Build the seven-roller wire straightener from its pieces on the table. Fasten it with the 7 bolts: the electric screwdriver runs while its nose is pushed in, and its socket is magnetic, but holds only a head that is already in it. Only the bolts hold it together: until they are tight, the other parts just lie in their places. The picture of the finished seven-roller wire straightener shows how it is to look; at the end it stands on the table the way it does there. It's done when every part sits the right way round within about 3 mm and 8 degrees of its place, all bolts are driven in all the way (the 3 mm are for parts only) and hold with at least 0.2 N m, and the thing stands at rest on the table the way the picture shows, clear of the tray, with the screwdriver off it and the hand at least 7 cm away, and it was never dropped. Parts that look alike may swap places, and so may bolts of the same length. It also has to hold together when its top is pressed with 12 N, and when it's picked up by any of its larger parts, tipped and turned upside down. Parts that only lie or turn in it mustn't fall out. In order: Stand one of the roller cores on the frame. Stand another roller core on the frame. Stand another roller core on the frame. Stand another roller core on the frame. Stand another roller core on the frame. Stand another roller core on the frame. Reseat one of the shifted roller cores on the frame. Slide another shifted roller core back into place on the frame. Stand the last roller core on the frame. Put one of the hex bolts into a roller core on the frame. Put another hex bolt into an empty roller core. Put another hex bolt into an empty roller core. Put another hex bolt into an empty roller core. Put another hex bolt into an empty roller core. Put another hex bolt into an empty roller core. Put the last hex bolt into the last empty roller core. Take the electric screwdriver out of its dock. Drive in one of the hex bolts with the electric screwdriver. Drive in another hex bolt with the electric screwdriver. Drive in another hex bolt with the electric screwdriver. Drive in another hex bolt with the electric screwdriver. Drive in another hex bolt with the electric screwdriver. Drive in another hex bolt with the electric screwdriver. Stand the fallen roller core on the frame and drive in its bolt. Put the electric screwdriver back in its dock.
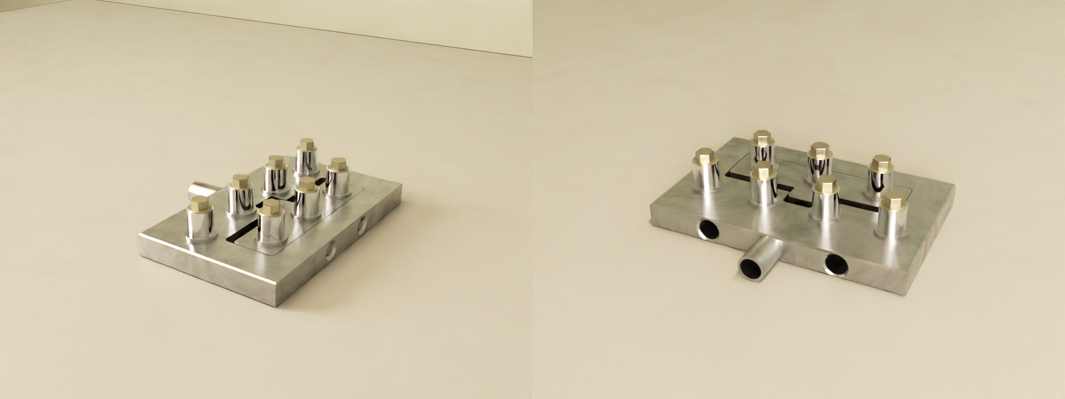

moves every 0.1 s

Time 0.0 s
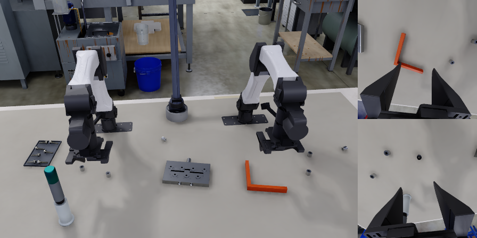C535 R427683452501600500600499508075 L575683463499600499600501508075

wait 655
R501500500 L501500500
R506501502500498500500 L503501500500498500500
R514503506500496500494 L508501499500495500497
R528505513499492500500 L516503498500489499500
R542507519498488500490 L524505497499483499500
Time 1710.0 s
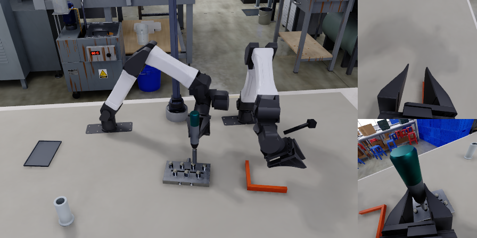C535 R508670461477540411403490521030 L600687450560578485479497402040

hold
hold
hold
hold
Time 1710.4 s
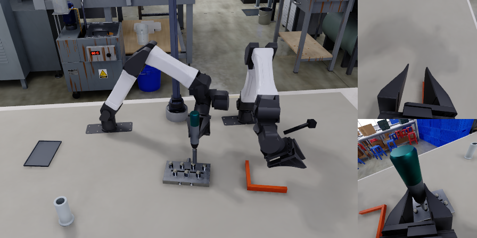C535 R509670461477540411403490521030 L600687450560578485479497402040

hold
hold
hold
hold
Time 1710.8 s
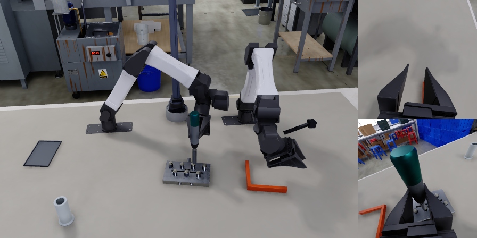C535 R509670461477540411403490521030 L600687450560578485479497402040

hold
hold
hold
hold
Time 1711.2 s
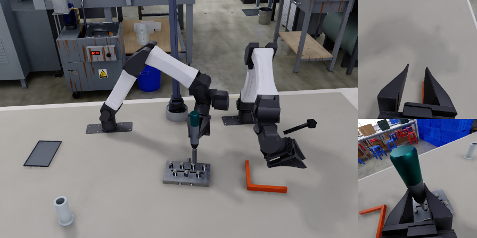C535 R508670461477540411403490521030 L600687450560578485479497402040

hold
hold
hold
hold
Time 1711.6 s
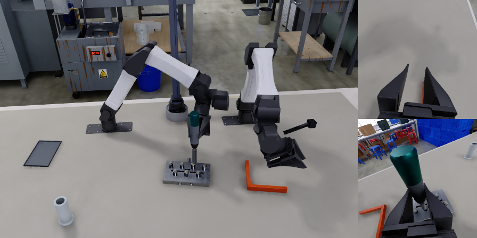C535 R508670461477540411403490521030 L600687450560578485479497402040

hold
hold
hold
hold
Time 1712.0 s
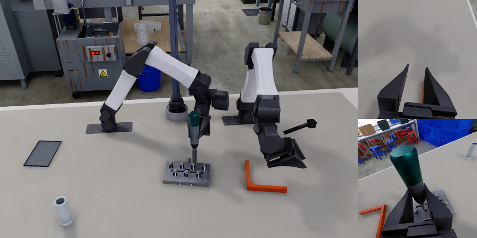C535 R508670461477540411403490521030 L600687450560578485479497402040

R500519503
R500517503509499502500
R500513503507499502500
R500509502505499501500
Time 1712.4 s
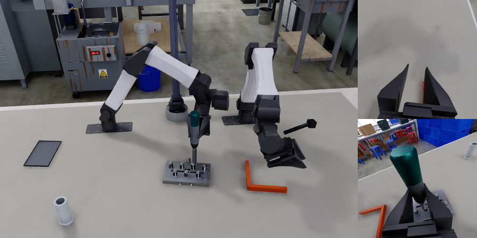C535 R509670461477540411403490521030 L600687450560578485479497402040

R499504501503499501500
R498499500501500501500
R498495500499500501500
R498491500497500501500
R497487500496500501500
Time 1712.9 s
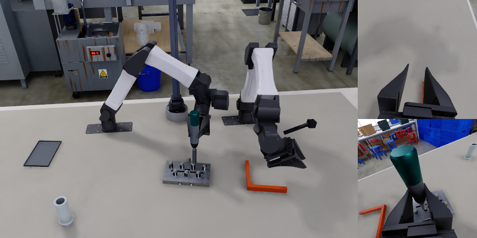C535 R508669461477539411403491521030 L600687450560578485479497402040

R497485499495501501500
R497482499
R499481498
R500481498495501500500
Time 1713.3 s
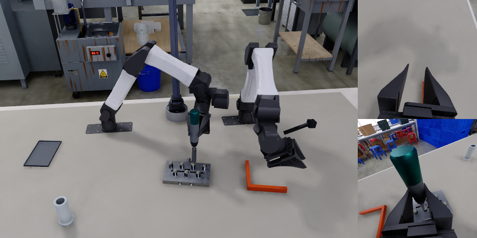C535 R508667460477538411403491521030 L600687450560578485479497402040

R500482498
R500484498
hold
hold
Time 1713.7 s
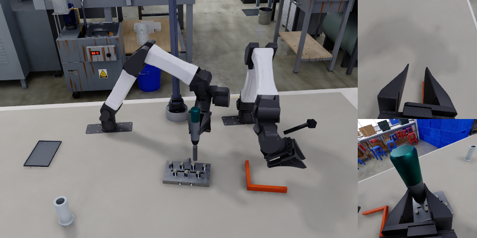C535 R509665460477538411403492521030 L600687450560578485479497402040

hold
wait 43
R498492499
R498494499
R497497499
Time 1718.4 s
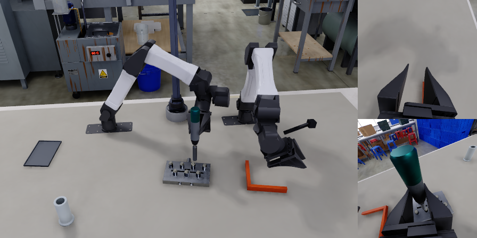C535 R509666460477539411403491521030 L600687450560578485479497402040

R498500499
R499500500
R500498500
hold
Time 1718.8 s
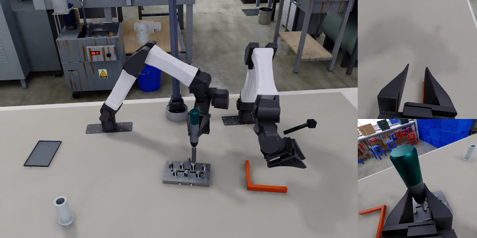C535 R508668460477539411403490521030 L600687450560578485479497402040

R500495499
hold
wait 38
R499492499
R498492498
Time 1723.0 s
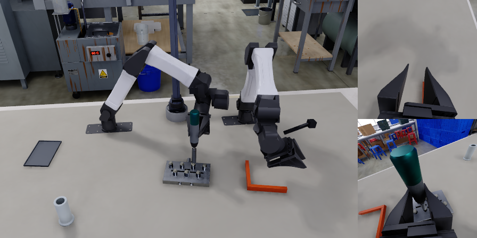C535 R508668460477539411403490521030 L600687450560578485479497402040

R498491498
R497491498
hold
R498491498
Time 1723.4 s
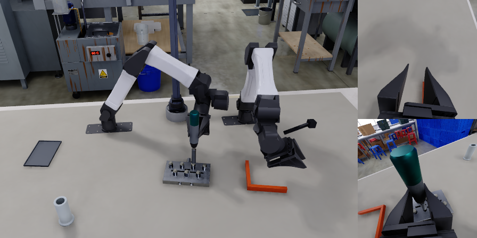C535 R508669460477539411403490521030 L600687450560578485479497402040

R499491499
R500493499
R500494500
R500497500497500500500
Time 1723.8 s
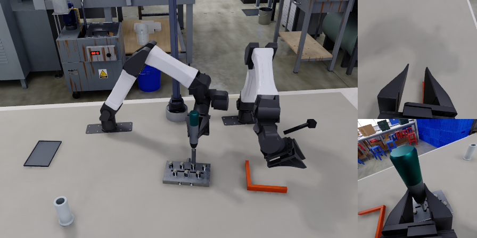C535 R508669460477538411403491521030 L600687450560578485479497402040

R500499500498500500500
R500501500500500500500
R501503501
R501504501502499500500
R501509501505499500500
R501516502508499501500
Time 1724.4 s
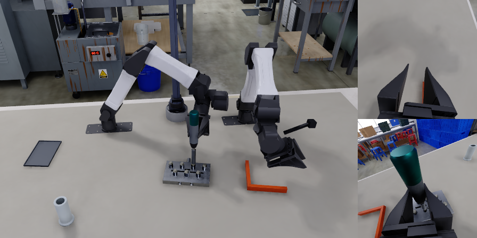C535 R508669461476537410403490521030 L600687450560578485479497402040

R502522503511498501500
R502527504514498501500
R502528504
R502526504513498500500
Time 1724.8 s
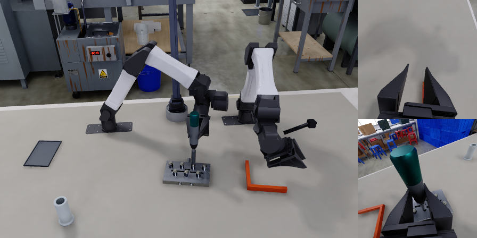C535 R508671461477540411403489521030 L600687450560578485479497402040

hold
R502521503
R503520503510499501500
hold
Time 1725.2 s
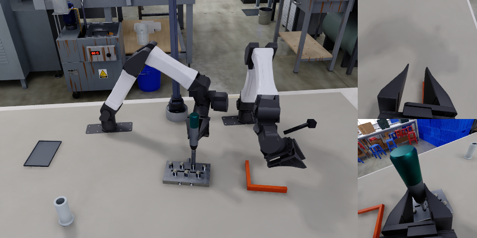C535 R508672461477540411403489521030 L600687450560578485479497402040

hold
hold
hold
hold
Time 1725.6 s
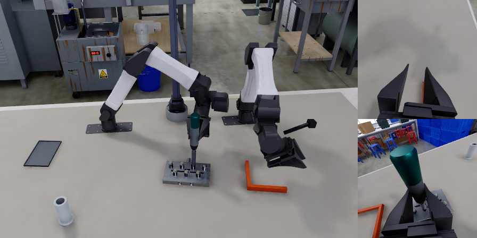C535 R508672461476540412403488520030 L600687450560578485479497402040

hold
hold
hold
hold
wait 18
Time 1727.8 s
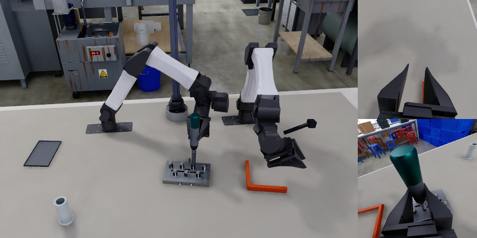C535 R508672461476540412403488520030 L600687450560578485479497402040

hold
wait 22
R501520504
R501521504510499500500
R501522504
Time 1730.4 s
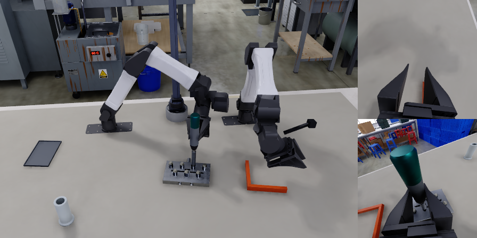C535 R509672461476540412403488520030 L600687450560578485479497402040

R501523504
R502523504
R502523504
hold
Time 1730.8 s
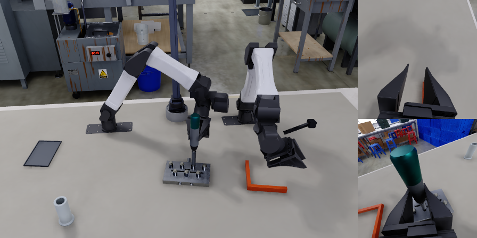C535 R509673461476540412403488520030 L600687450560578485479497402040

R501522504
R501522504
hold
R501523504
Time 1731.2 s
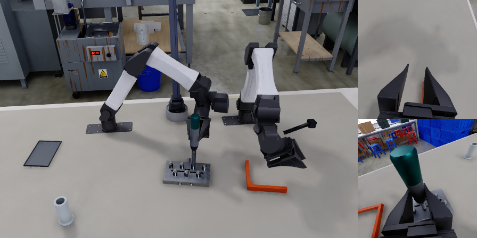C535 R509673461476540411403488520030 L600687450560578485479497402040

R501523504511499500500
hold
hold
hold
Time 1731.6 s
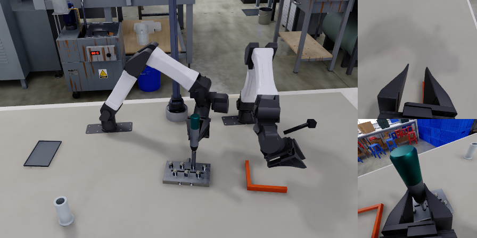C535 R509673461476540411403488520030 L600687450560578485479497402040

hold
R501523504
hold
R501523504
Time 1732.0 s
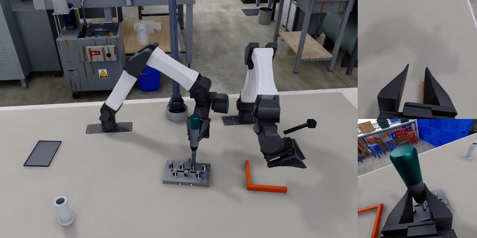C535 R509673461476540412403488520030 L600687450560578485479497402040

R501523504
hold
R501523504
R501523504
R501524504
hold
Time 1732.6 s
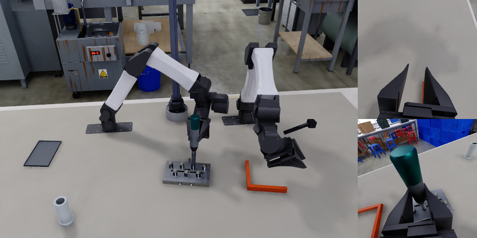C535 R508674461476540412403488520030 L600687450560578485479497402040

hold
R502524504
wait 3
R501524504
hold
R501525504
hold
